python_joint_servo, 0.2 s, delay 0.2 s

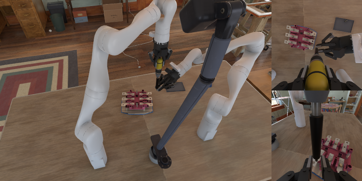R joints -52 66 -72 120 -2 39 99, 353 -122 186, -23 86 -46, 97 26 0, 18. L joints 52 30 -9 53 5 97 -59, 349 -101 386, 0 0 -100, 0 -100 0, 35. Camera -408 223 989, 68 -17 -71, -25 -97 -1
right.servo_j([-0.908, 1.160, -1.264, 2.093, -0.028, 0.683, 1.719])
right.gripper.move(0.018)
left.servo_j([0.902, 0.517, -0.161, 0.924, 0.083, 1.699, -1.031])
left.gripper.move(0.035)

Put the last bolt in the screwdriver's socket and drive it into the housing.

right.servo_j([-0.946, 1.149, -1.256, 2.054, -0.009, 0.755, 1.729])
right.gripper.move(0.011)
left.servo_j([0.902, 0.512, -0.159, 0.873, 0.083, 1.752, -1.027])
left.gripper.move(0.000)
